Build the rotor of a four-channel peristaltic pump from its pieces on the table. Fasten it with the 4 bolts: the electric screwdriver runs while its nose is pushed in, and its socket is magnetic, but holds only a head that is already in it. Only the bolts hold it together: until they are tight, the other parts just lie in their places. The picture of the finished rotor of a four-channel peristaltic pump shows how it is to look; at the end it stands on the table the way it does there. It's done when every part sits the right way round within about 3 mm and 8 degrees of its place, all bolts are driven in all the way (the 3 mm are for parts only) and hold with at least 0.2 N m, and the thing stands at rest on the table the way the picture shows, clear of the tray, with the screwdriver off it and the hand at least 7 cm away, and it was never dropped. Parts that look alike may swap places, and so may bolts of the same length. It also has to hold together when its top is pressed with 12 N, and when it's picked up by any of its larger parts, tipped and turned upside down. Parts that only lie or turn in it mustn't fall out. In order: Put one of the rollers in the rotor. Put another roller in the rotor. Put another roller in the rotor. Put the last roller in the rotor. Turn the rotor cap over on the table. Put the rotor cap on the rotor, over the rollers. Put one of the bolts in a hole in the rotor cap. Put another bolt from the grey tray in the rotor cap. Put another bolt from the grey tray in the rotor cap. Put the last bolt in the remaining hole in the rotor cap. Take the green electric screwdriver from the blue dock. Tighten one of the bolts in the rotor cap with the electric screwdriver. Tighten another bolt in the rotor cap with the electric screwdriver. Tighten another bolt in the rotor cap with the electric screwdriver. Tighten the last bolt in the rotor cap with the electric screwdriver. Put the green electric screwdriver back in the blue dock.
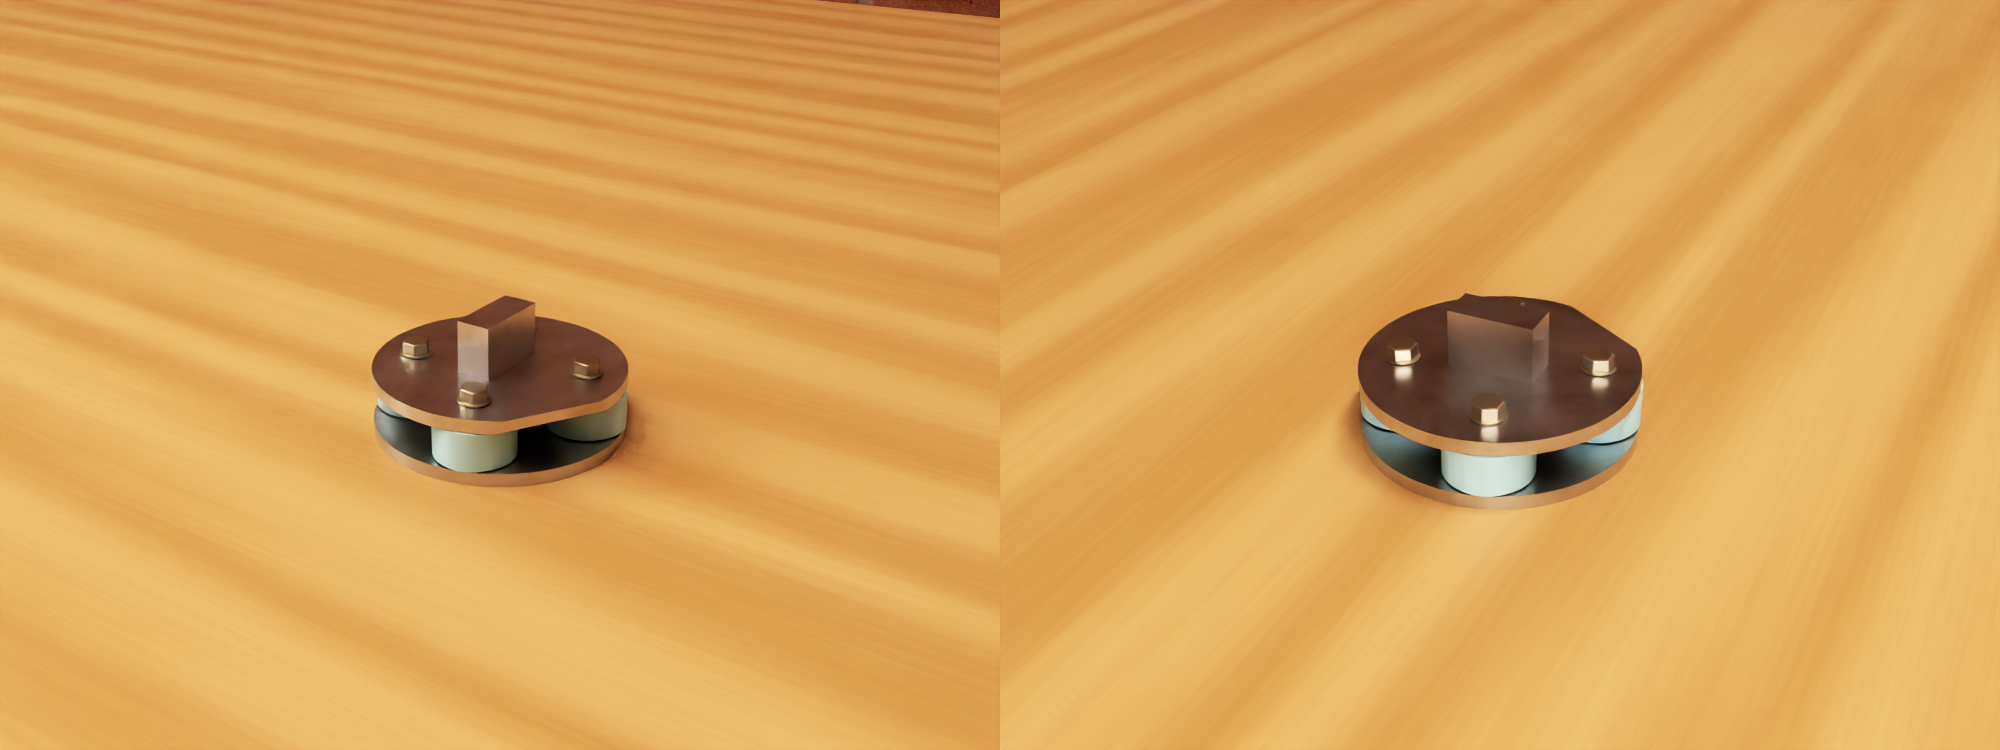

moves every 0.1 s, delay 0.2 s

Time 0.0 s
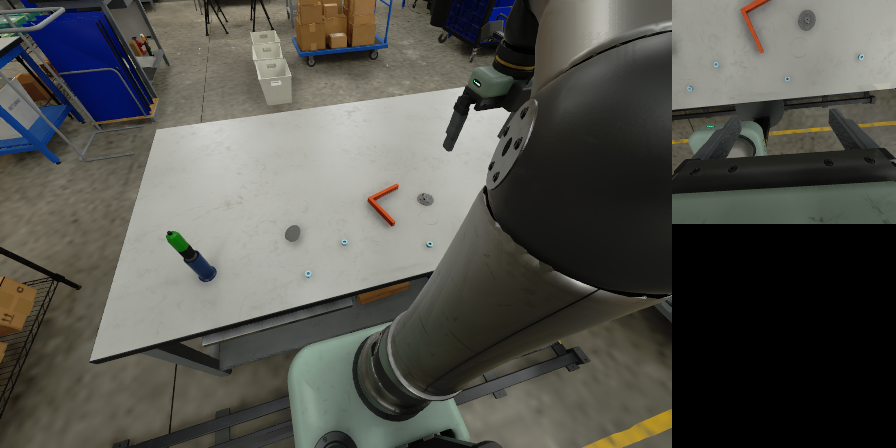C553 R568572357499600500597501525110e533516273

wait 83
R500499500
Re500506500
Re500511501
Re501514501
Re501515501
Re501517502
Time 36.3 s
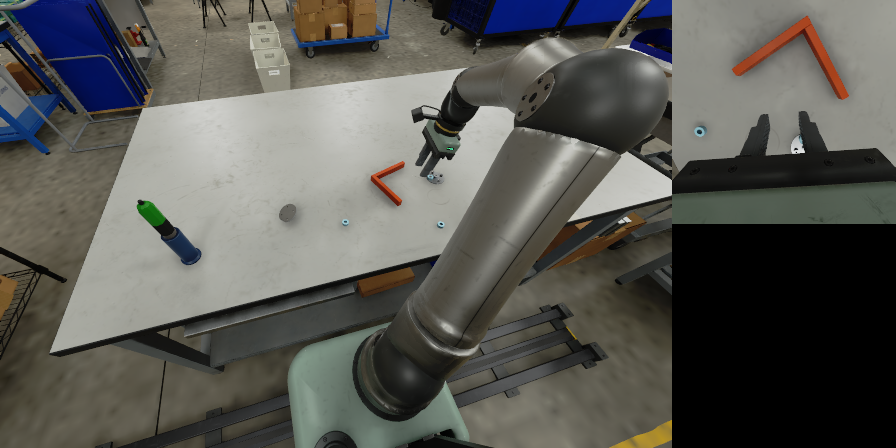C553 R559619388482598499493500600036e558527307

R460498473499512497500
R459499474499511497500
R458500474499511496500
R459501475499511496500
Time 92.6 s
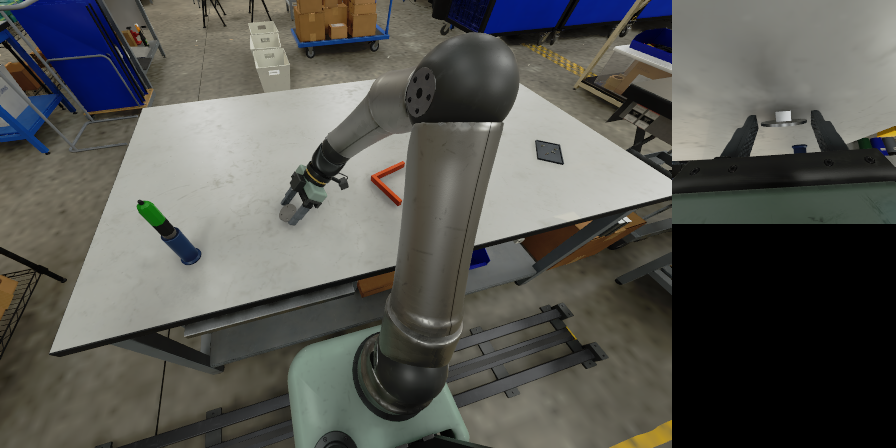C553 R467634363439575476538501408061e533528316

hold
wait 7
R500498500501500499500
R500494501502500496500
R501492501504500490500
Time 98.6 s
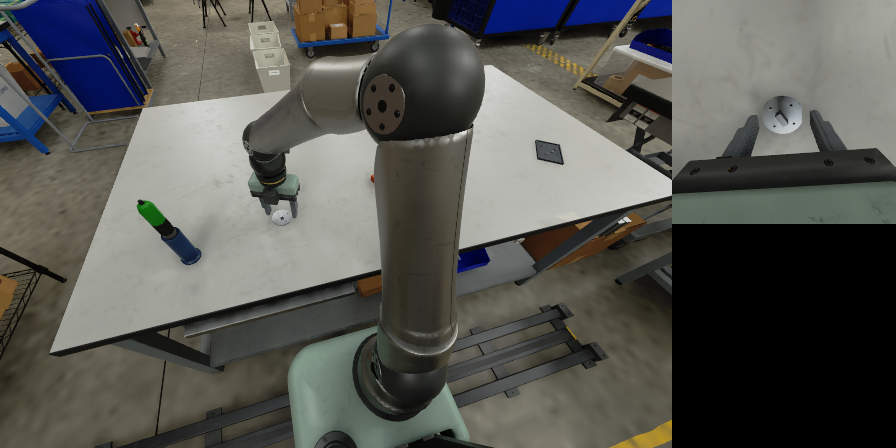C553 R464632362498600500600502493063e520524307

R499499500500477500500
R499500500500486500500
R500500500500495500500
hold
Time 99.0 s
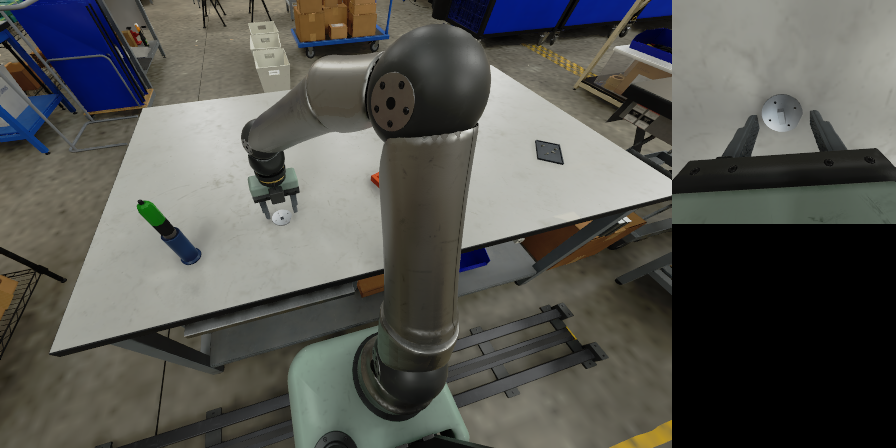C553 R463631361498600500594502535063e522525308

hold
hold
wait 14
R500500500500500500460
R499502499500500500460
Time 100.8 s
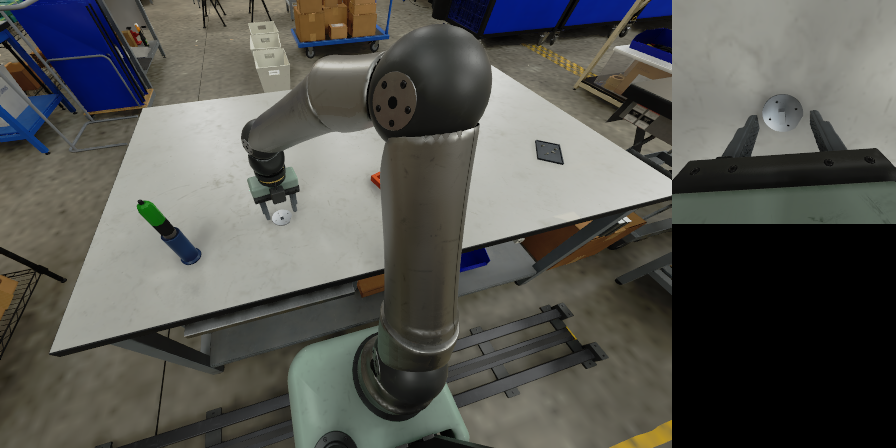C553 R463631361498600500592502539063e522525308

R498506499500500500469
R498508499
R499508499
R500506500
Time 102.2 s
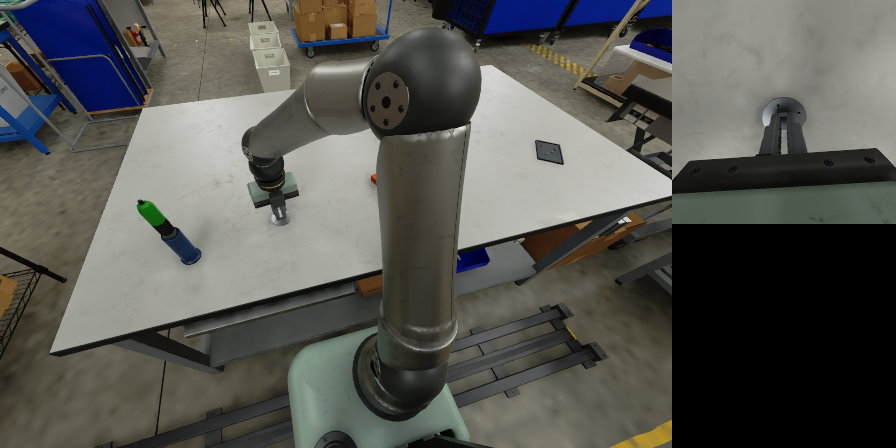C553 R462635361498600500592502539007e521526310

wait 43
R501497500
R503489501500502500500
R507480502500506500500
R513474504500509500500
R519470506500512500500
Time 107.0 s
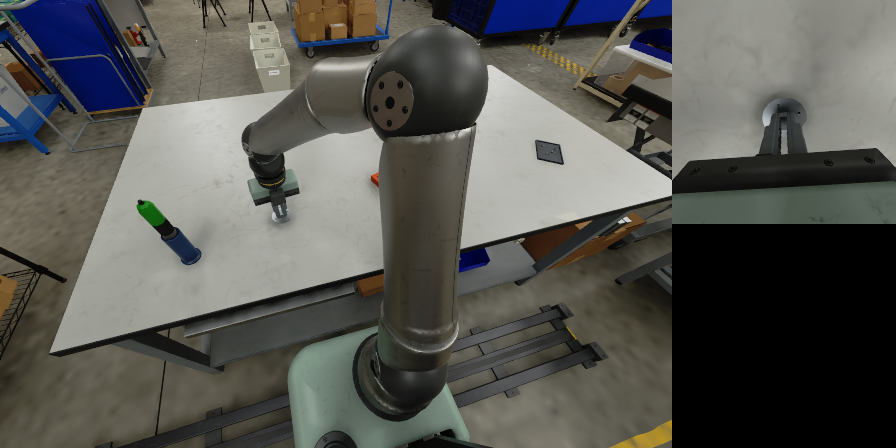C553 R463632361498600500593502537007e521525308

R526471509500516500500
R534475511500519500500
R540482513499520500500
R543488514499521500500
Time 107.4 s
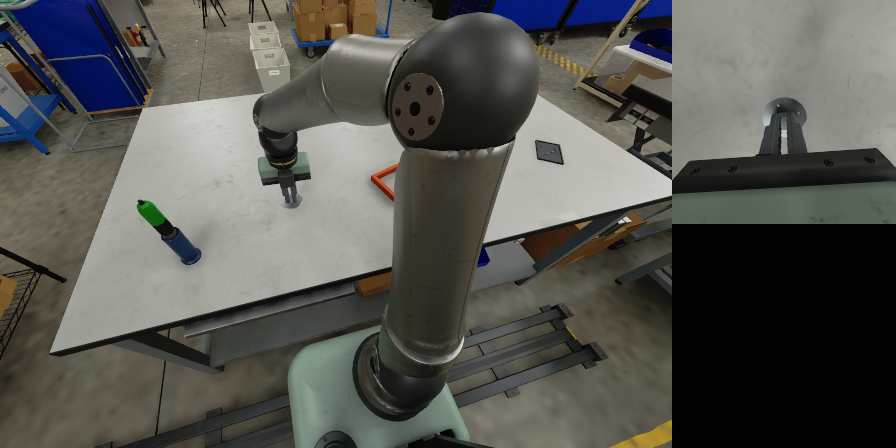C553 R473619364498600500599502517007e525521300

R546494515500521499500
R549498514500520499500
R550500515500521500500
R550500516500521500500
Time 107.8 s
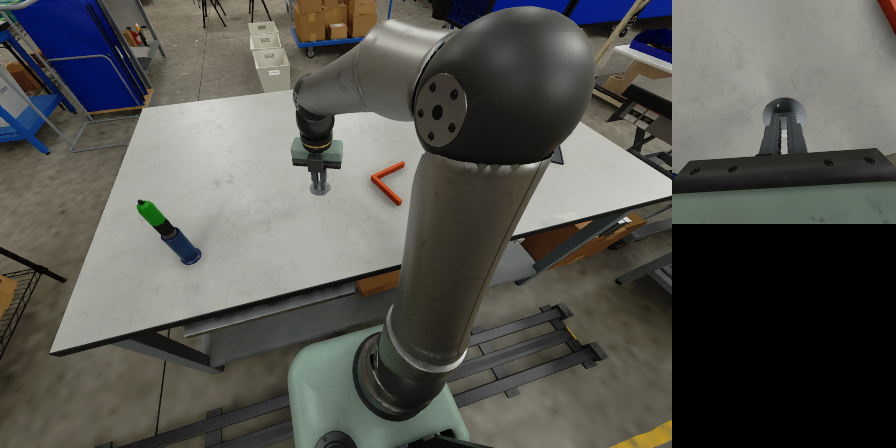C553 R493615371498600500599502485007e529519294

R549499516500520499500
R548499516500520499500
R549500517500521500500
R549501516500521500500e514503510
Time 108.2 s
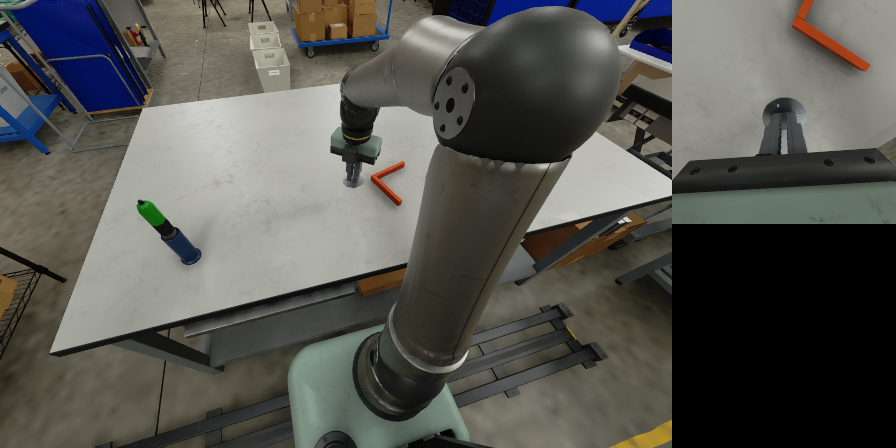C553 R515614378498600501589502455007e532519295

R549501517501521499500
R549501517501521499500
R548501518500520500500
R549501518500520500500
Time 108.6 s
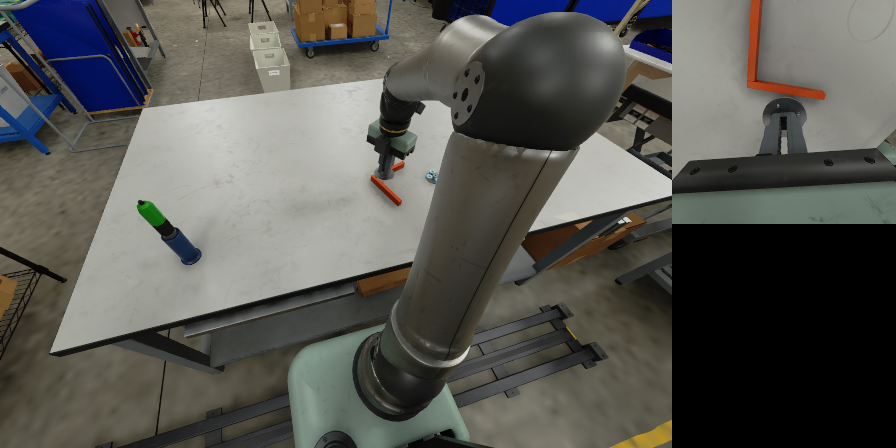C553 R538615386499600502570502429007e538521299

R549501517500521500500
R549501516500521500500
R548502516500521499500
R546505515501521499500
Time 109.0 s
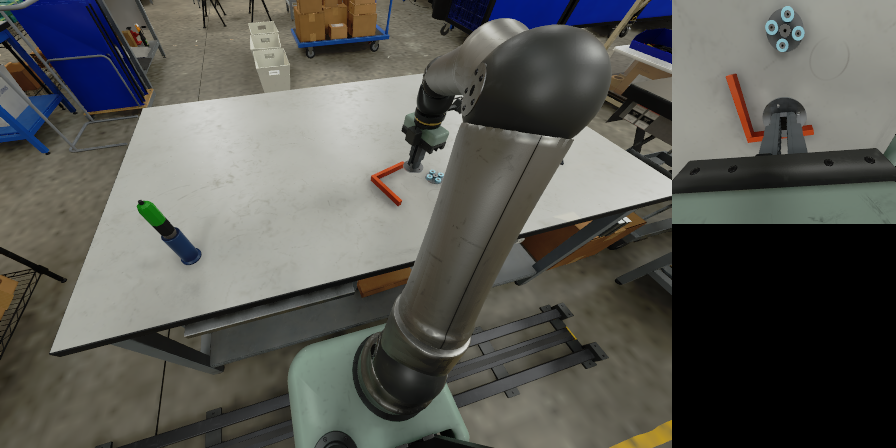C553 R560615393498600502545502410007e544524307

R543510513501520500500
R539513511500519500500e518514517
R531514510500518500500
R522513508500516499500
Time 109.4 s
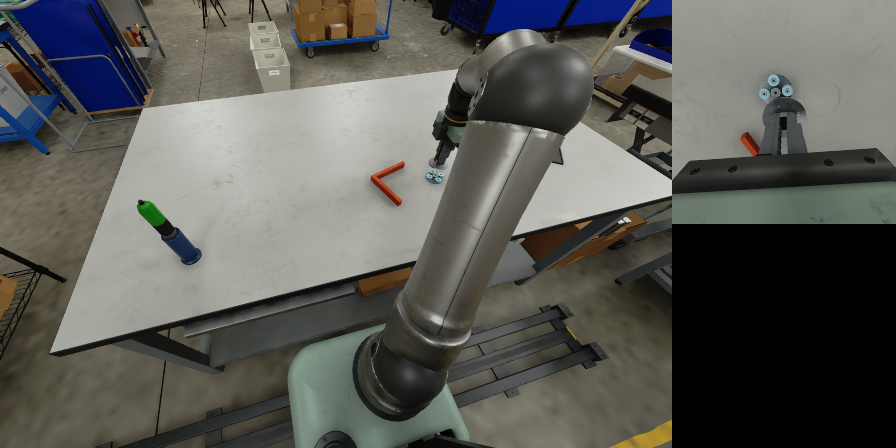C553 R580618399499600502515502401007e550530315

R513511505500513499500
R507508502501510500500
R503503500501505500500
hold
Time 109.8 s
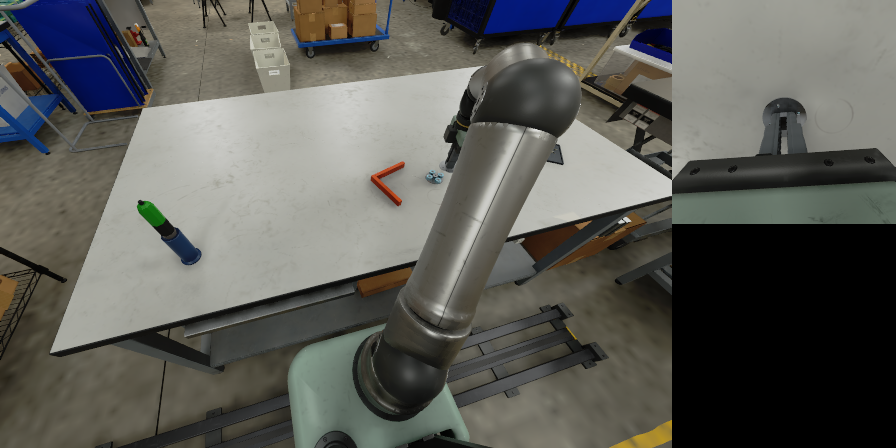C553 R589624402500600502492502400007e555535321

R500500500
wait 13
R497502500
R493505500
R489508501
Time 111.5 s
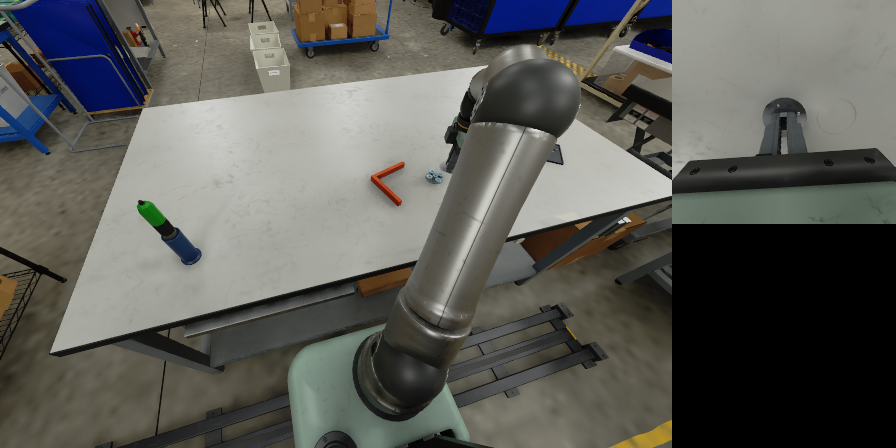C553 R589624402500600503489503401007e555535322

R485511501
R486512501
R489510501
R494508501
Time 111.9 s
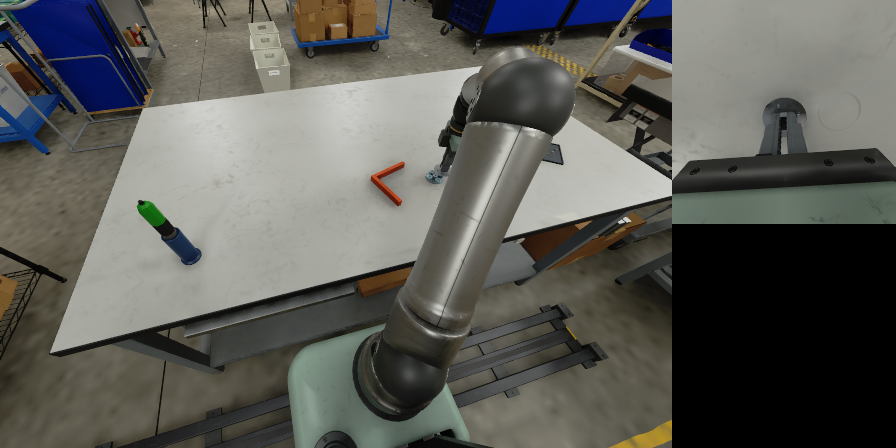C553 R585628402500600503489503401007e554535322

R496506500
R498504500
R499503500
hold
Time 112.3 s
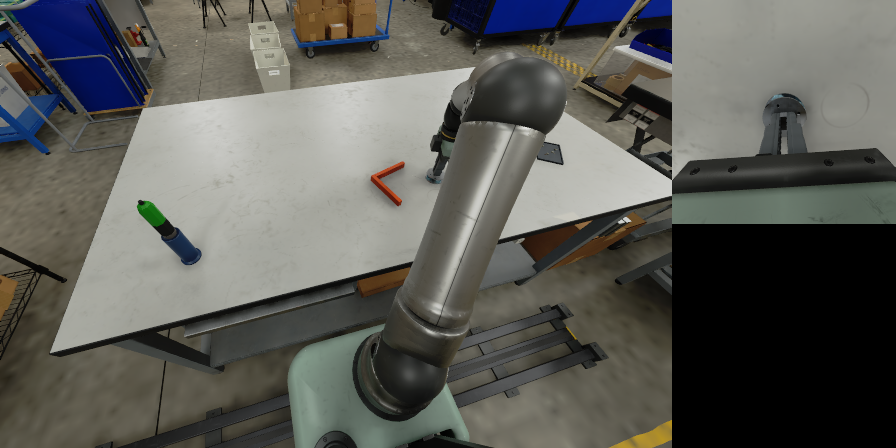C553 R581631403500600503489503401007e553535323

hold
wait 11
R500499500
R500498500
hold
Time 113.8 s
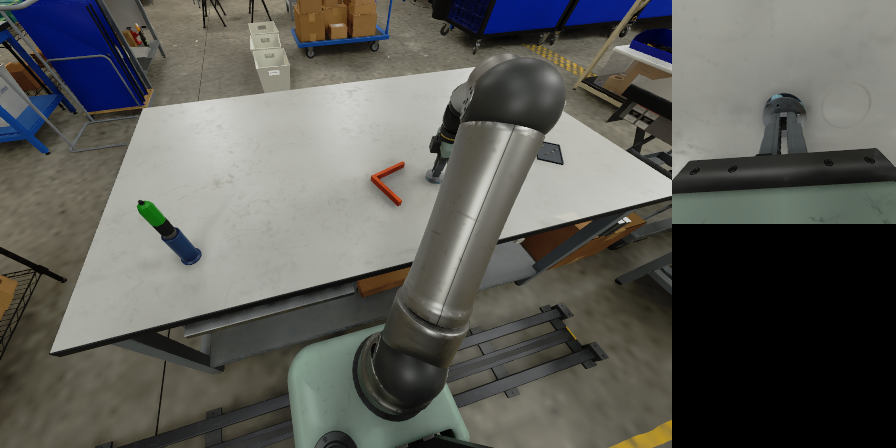C553 R581632403500600503489503401007e553536323

R501500500
R501501500
R501502500
hold
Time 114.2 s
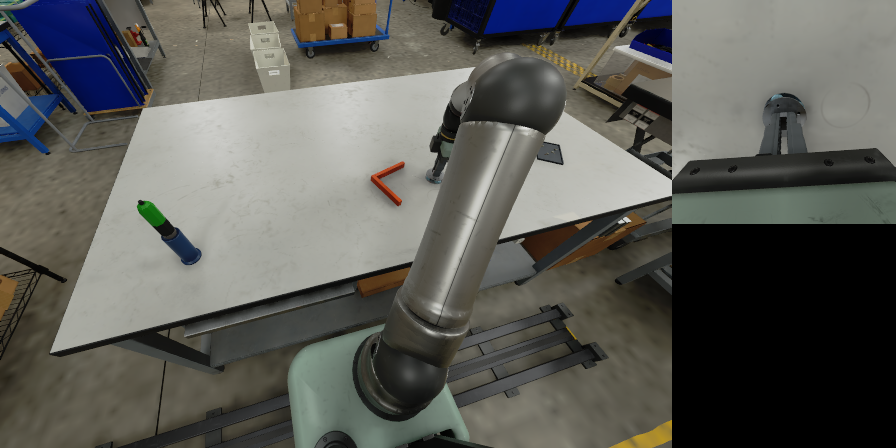C553 R581632403500600503489503401007e553535323

hold
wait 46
R500500500500500500514
R500500500500500500510
hold
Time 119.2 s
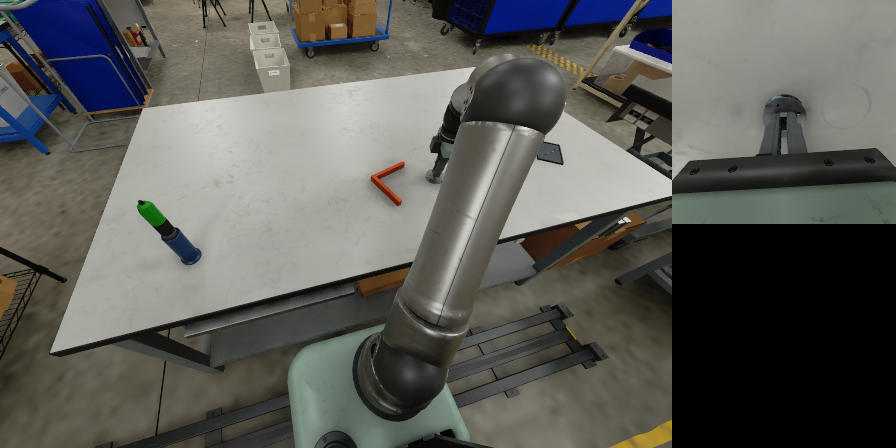C553 R582632403500600503489503401007e553536323

hold
hold
R500496500
R500491500
R500486500
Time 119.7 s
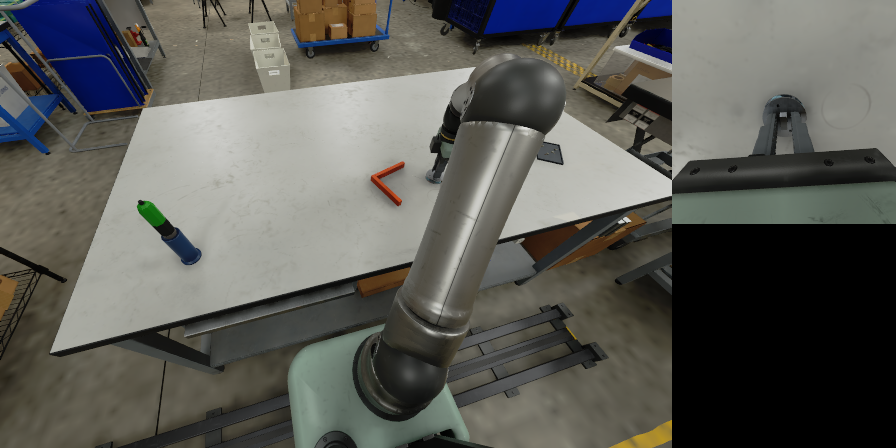C553 R582632403500600503489503401017e553536323

R500484500
R500483499
R500484499
R500490500
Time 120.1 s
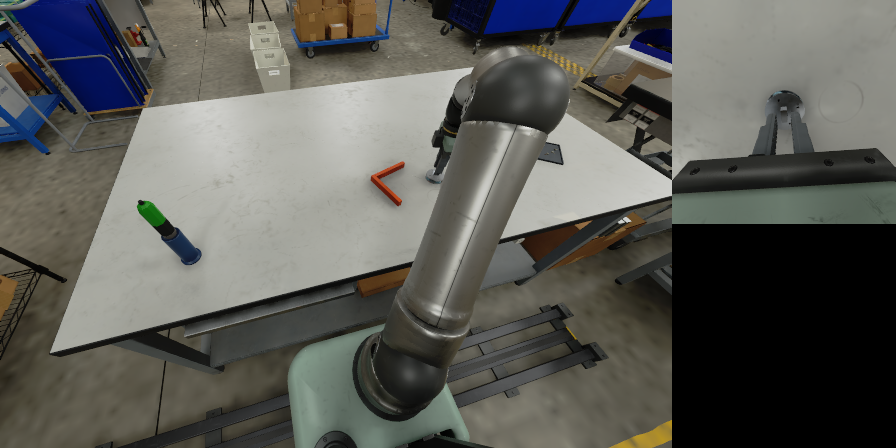C553 R582627403500600503489503401017e552534322

hold
hold
R500500500
hold
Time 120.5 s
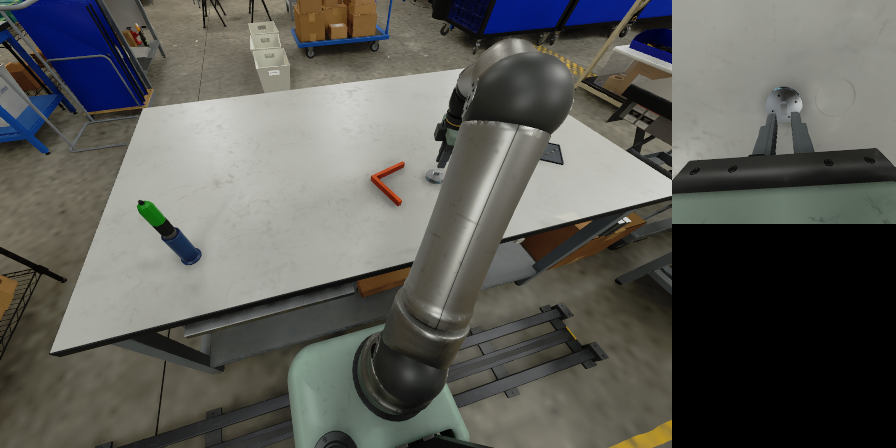C553 R582622402500600503489503401017e551533320

hold
B500497500
B500491500
B500483500
B500475500
B501467499
B501460499
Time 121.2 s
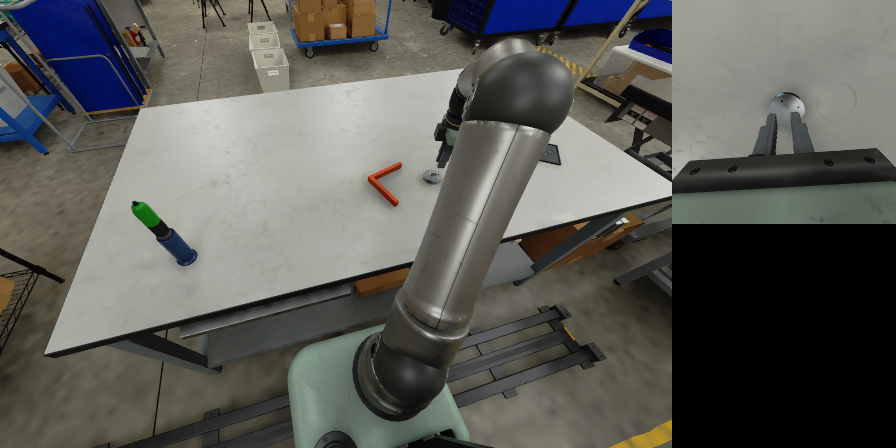C553 R582622402500600503489503401017e552533320

B500454499
B500449499
B501444499
B501440500
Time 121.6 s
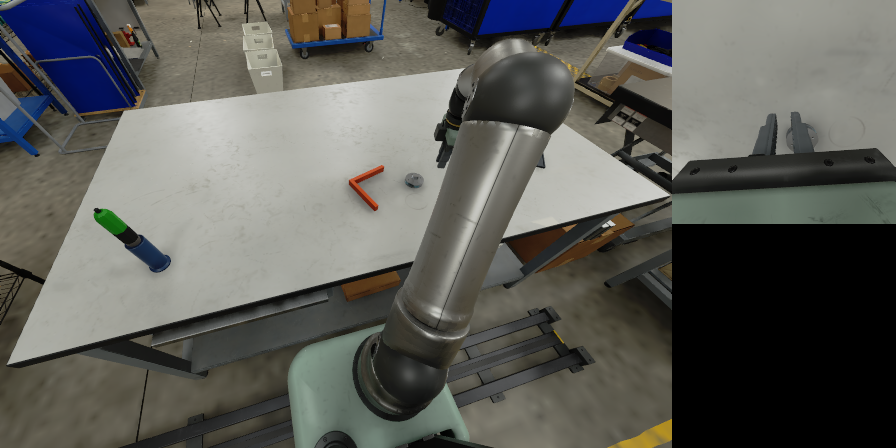C553 R582622402500600503489503401017e551533321

B501436500
B501433499
B501431498
B501430499
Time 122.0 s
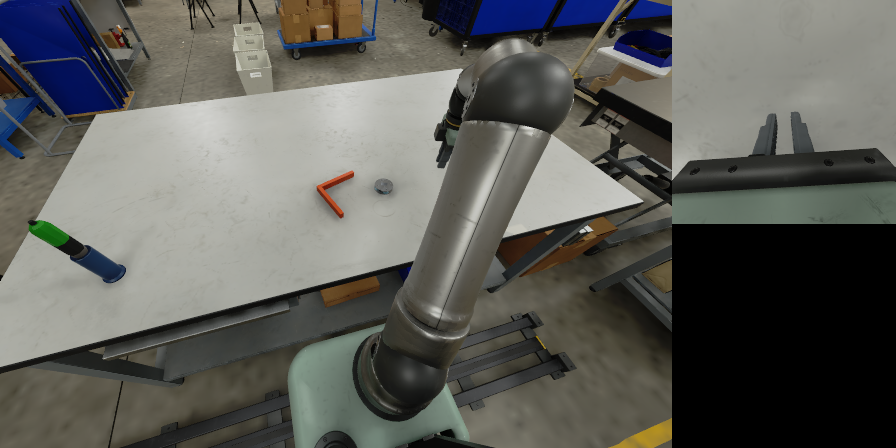C553 R582622402500600503489503401017e551533321

B501430499
B501431499
B501432499
B502434499
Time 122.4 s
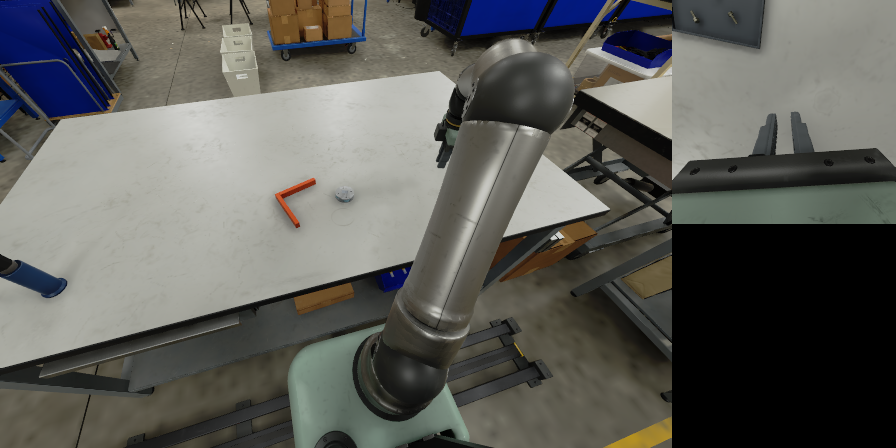C553 R581622402500600503489503401017e551533321

B501438499
B501442499
B502446499
B501451500
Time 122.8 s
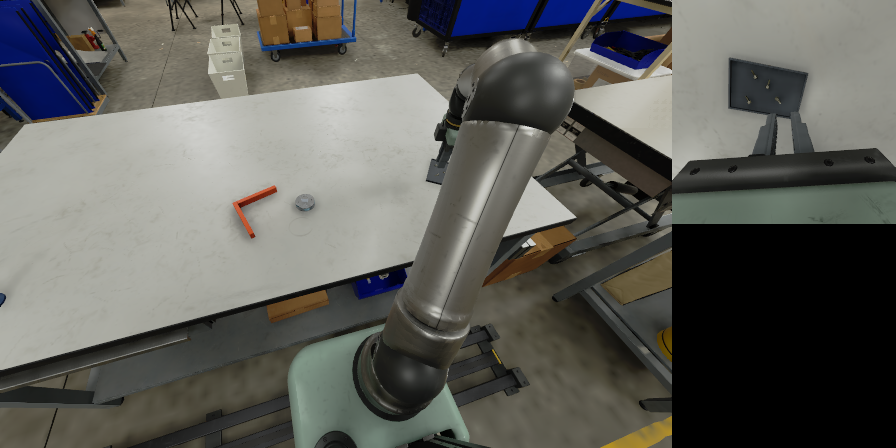C553 R581622402500600502489502401017e551533320

B500458500
B501464499
B501471499
B500478500
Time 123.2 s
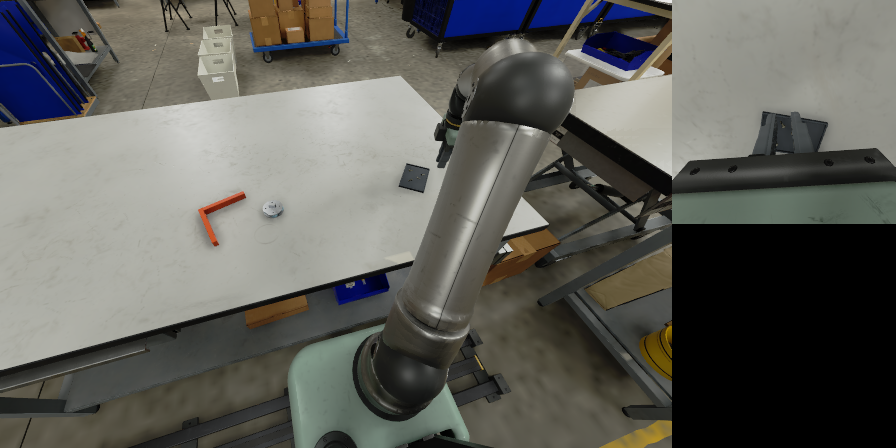C553 R581622402500600503489503401017e551533320

B500486500
hold
hold
hold
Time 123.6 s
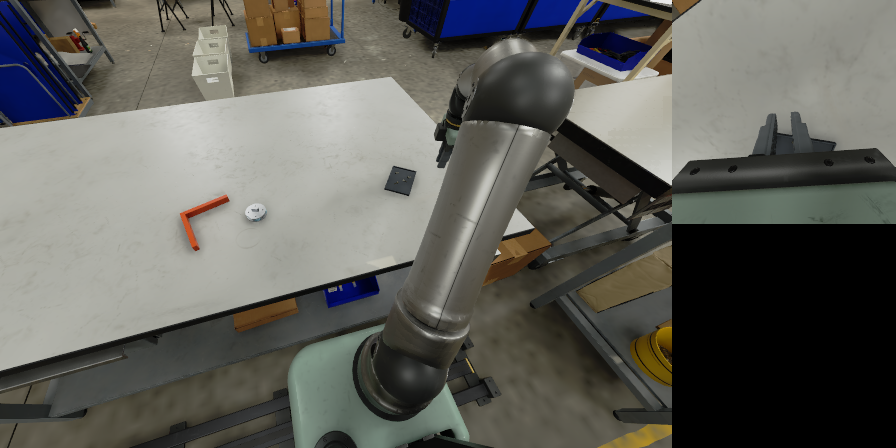C553 R581622402500600503489503401017e551533320

hold
hold
hold
hold
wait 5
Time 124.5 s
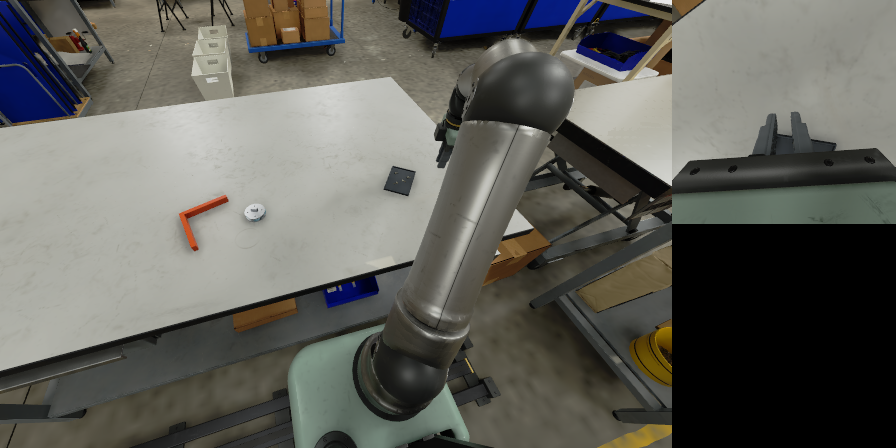C553 R582622402500600503489503401017e551533320

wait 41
R500499500
R498495500500500501500
R496492499500499502505
R491491497500498505500
R485492496501497508500
R480494495501496510500
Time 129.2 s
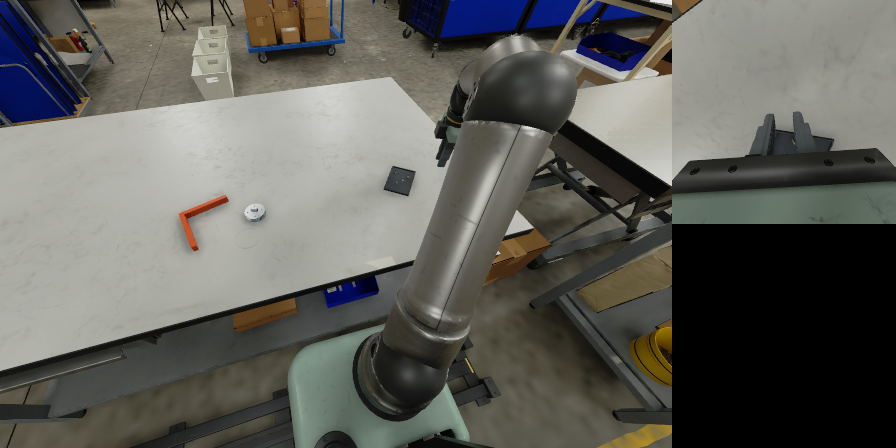C553 R580620402498600503490502400022e551533320

R478497493500496511500
R478499493500496511500
R482500495500496509500
R490500497500497506500
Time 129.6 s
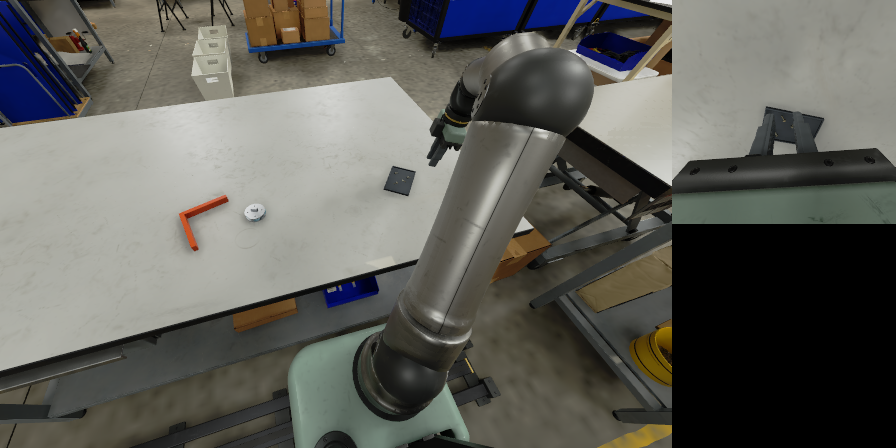C553 R571618399483598503496502400022e552531317

R496500499
hold
hold
hold
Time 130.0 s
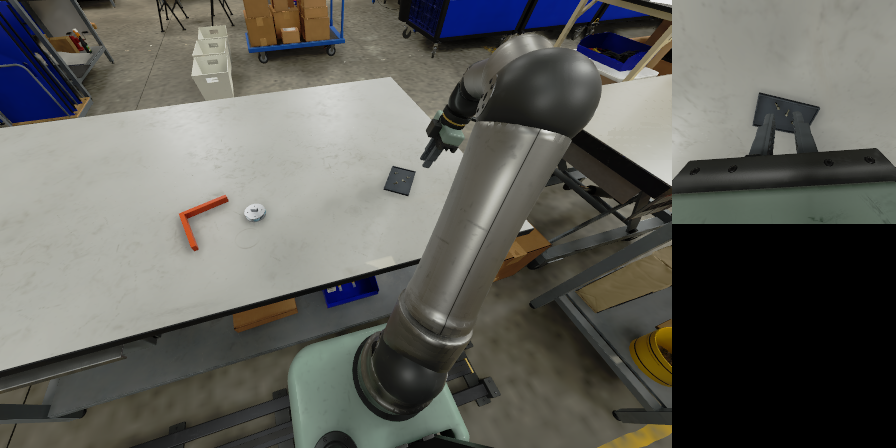C553 R567618398475597502499502400022e553531316

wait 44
R499499500
R497496500500499502500
R494494499500496505500
R488497497499493510500
R482504496499490515500
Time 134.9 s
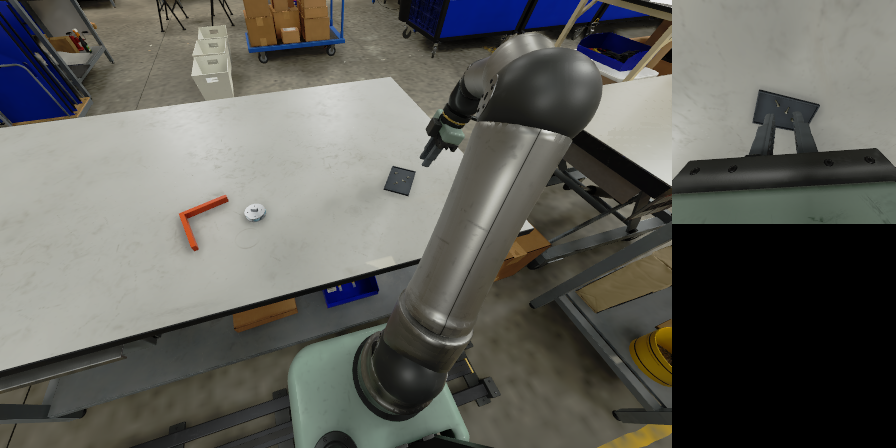C553 R566617398473596502500502400022e553531316

R476512495498487520500
R473517495496485523500
R474519496495485523500
R478519496494487520500
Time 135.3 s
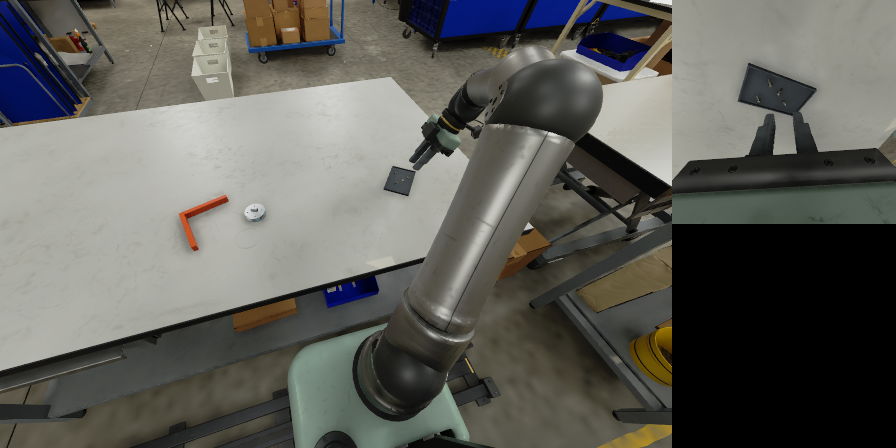C553 R557620396451587493517501401022e558534319

R484517496495490516500
R490513498496492511500
R496506499498496506500
hold
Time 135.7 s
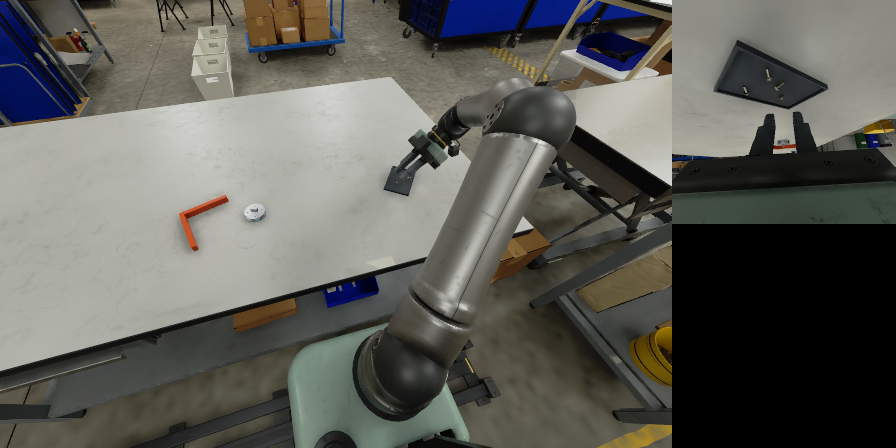C553 R548628394432569476534501406022e566545329

R500500499
hold
hold
hold
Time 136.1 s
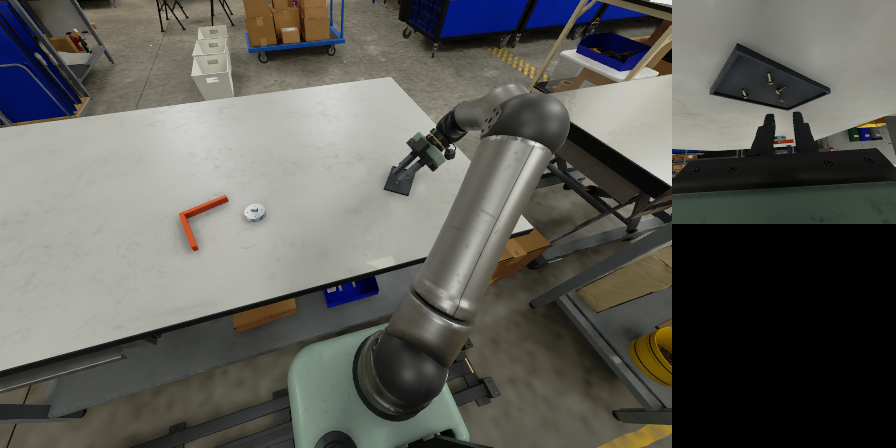C553 R547629394431567474536501407022e568548331

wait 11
R500500500500500500489
R500503501
R500506501
R500508501
R499509501
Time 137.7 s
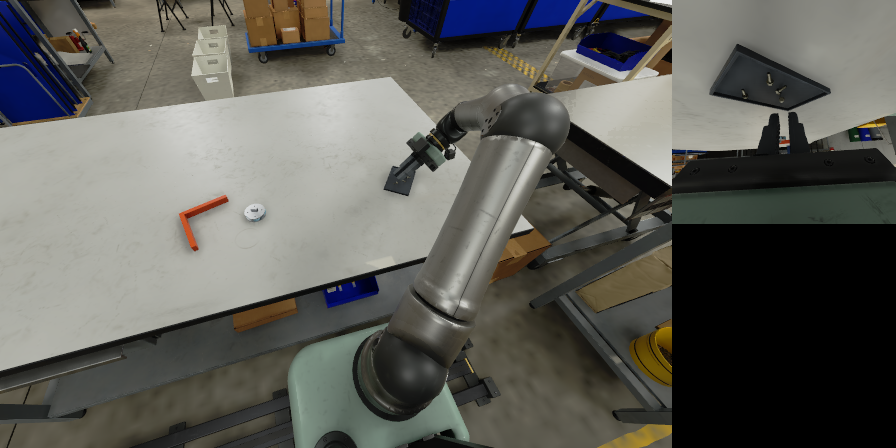C553 R547629394431567474536501407011e568549331

R499508501
R500506500
R501504500
hold
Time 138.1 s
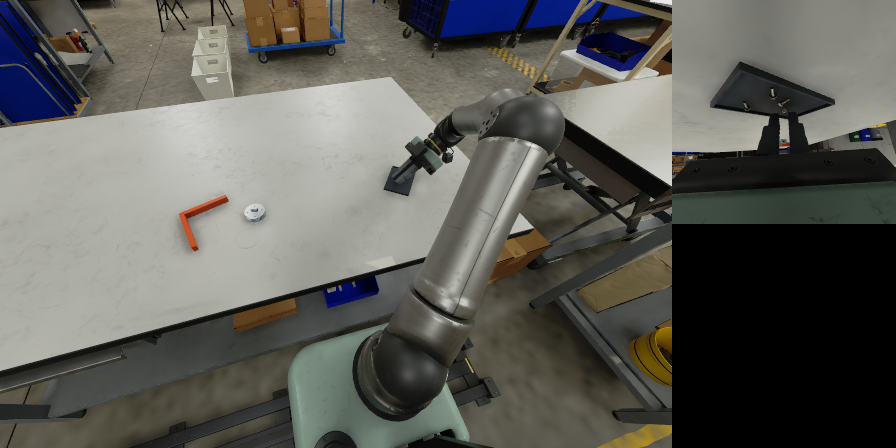C553 R547633395431567474536501407011e568550333

R500501500
R500501500500500500489
hold
hold
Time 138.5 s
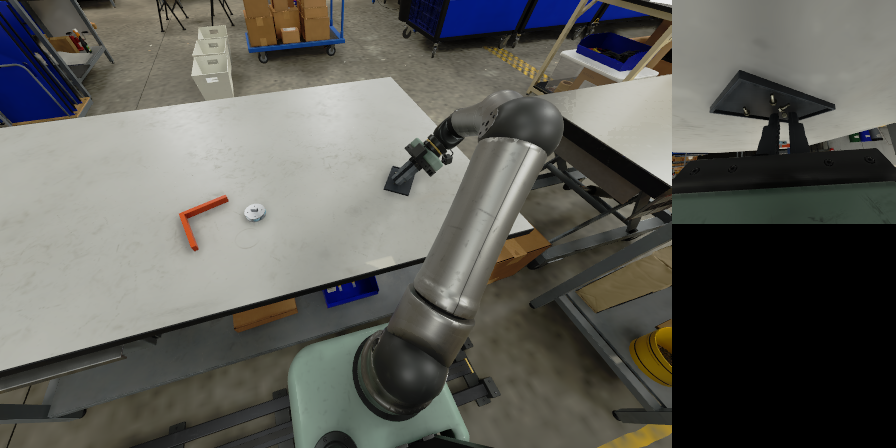C553 R547634395431567474536501407011e568551333

hold
R500500500
R500499500
R500497500
R500494500
R500491500
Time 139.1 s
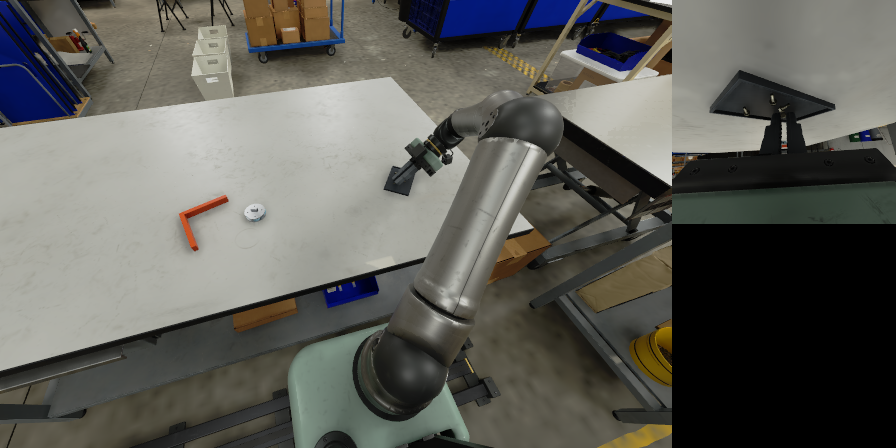C553 R547634395431567474536501407006e568551333

R500489500
R500488501
R500492501
hold
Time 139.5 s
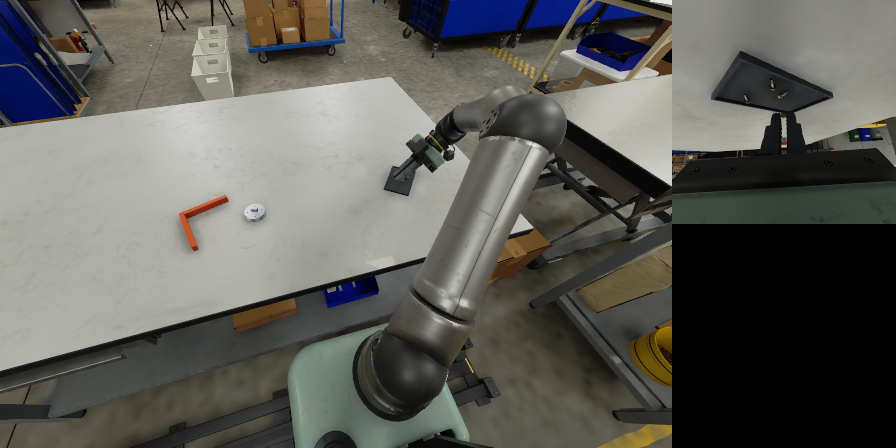C553 R547630395431567474536501407006e568549332

hold
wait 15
R497497499500500499500
R490489497501500497500e494488491
R483482494502501495500
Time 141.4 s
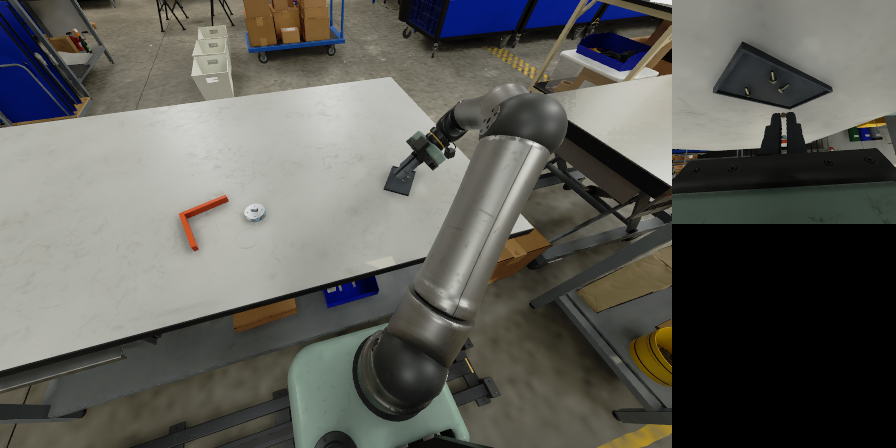C553 R547628395431567474536501407006e567549332

R477479492503501493500
R471480491503501492500
R465483490503501491500
R460487490504502491500
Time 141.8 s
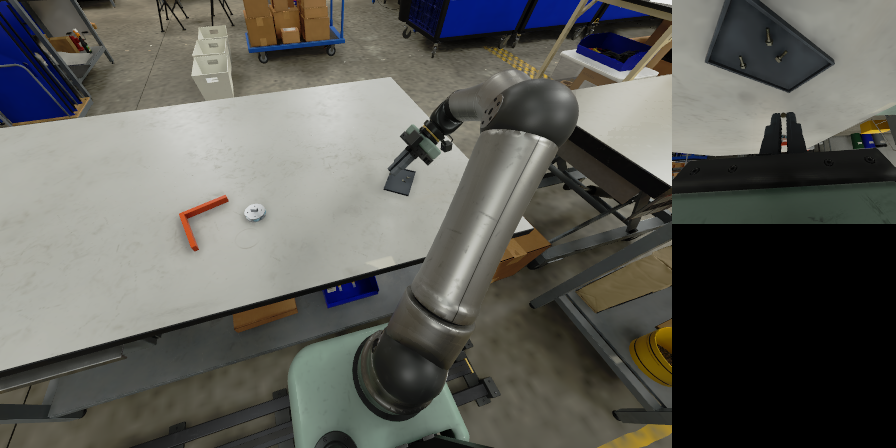C553 R540622393435572476535501407006e562541326

R456493489504502491500
R454498487503502491500
R454500486503501491500
R454500486504501490500
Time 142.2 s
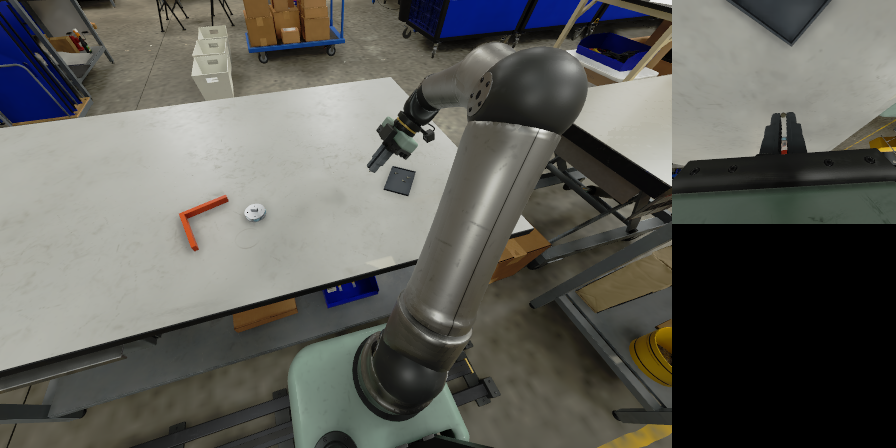C553 R523616388445582482533501406006e549530316

R454499486504502490500
R454498486503502491500
R455498486503502491500
R454498486503502491500
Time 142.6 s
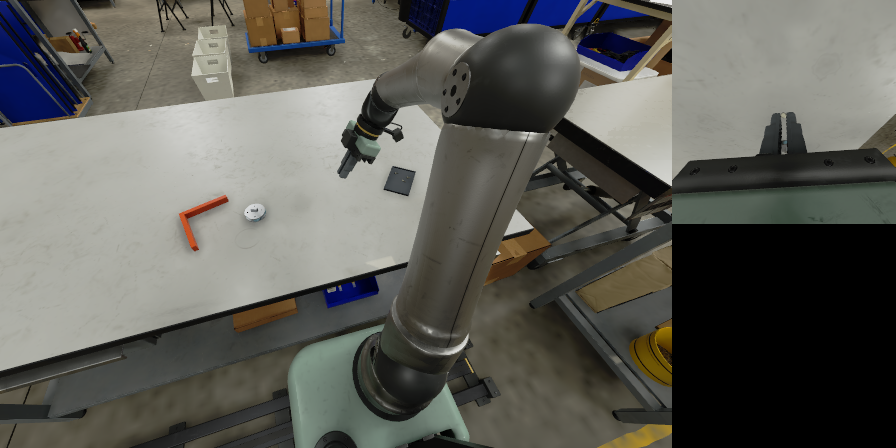C553 R503616382458590488531502405006e538524308

R454499486503501490500
R453499486503501490500
R452499486503502491500
R453500486503502491500e483503503
